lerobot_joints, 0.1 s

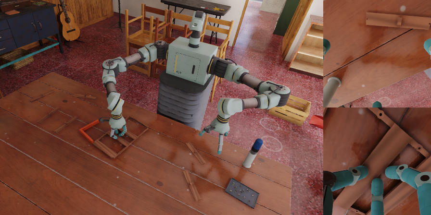R joints 81 33 -96 80 -123 93 22, 567 -204 20, 0 1 -100, -100 3 0, 20, tips 0 -24 145, 19 12 145, -7 4 145. L joints 104 64 -107 119 -118 101 -68, 415 331 139, 0 0 -100, 0 -100 0, 142, tips 0 82 147, 71 -41 147, -71 -41 147. Torso joints 305. Base. Camera 1278 367 997, -71 -30 -64, -45 89 8
{"right_j1.pos": 81.4, "right_j2.pos": 32.7, "right_j3.pos": -96.0, "right_j4.pos": 80.0, "right_j5.pos": -123.4, "right_j6.pos": 93.1, "right_j7.pos": 22.4, "right_grip.pos": 14, "right_thumb_x.pos": 0.0, "right_thumb_y.pos": -23.8, "right_thumb_z.pos": 145.0, "right_index_x.pos": 19.3, "right_index_y.pos": 11.5, "right_index_z.pos": 144.9, "right_middle_x.pos": -6.5, "right_middle_y.pos": 4.3, "right_middle_z.pos": 144.5, "left_j1.pos": 104.2, "left_j2.pos": 64.4, "left_j3.pos": -106.7, "left_j4.pos": 118.7, "left_j5.pos": -117.8, "left_j6.pos": 100.8, "left_j7.pos": -67.8, "left_grip.pos": 100, "left_thumb_x.pos": 0.0, "left_thumb_y.pos": 82.0, "left_thumb_z.pos": 146.6, "left_index_x.pos": 71.1, "left_index_y.pos": -41.1, "left_index_z.pos": 146.5, "left_middle_x.pos": -71.1, "left_middle_y.pos": -41.0, "left_middle_z.pos": 146.5, "t1.pos": 305.0, "forward.pos": 0.0, "left.pos": 0.0, "turn_left.pos": 0.0}

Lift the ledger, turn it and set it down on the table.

{"right_j1.pos": 81.0, "right_j2.pos": 33.2, "right_j3.pos": -96.3, "right_j4.pos": 80.4, "right_j5.pos": -123.4, "right_j6.pos": 92.6, "right_j7.pos": 21.6, "right_grip.pos": 13, "right_thumb_x.pos": 0.0, "right_thumb_y.pos": -24.4, "right_thumb_z.pos": 145.8, "right_index_x.pos": 20.0, "right_index_y.pos": 11.2, "right_index_z.pos": 144.8, "right_middle_x.pos": -6.3, "right_middle_y.pos": 3.7, "right_middle_z.pos": 144.1, "left_j1.pos": 104.2, "left_j2.pos": 64.3, "left_j3.pos": -106.7, "left_j4.pos": 118.6, "left_j5.pos": -117.7, "left_j6.pos": 100.8, "left_j7.pos": -67.9, "left_grip.pos": 100, "left_thumb_x.pos": 0.0, "left_thumb_y.pos": 82.0, "left_thumb_z.pos": 146.6, "left_index_x.pos": 71.1, "left_index_y.pos": -41.1, "left_index_z.pos": 146.5, "left_middle_x.pos": -71.1, "left_middle_y.pos": -41.0, "left_middle_z.pos": 146.5, "t1.pos": 304.9, "forward.pos": 0.0, "left.pos": 0.0, "turn_left.pos": 0.0}
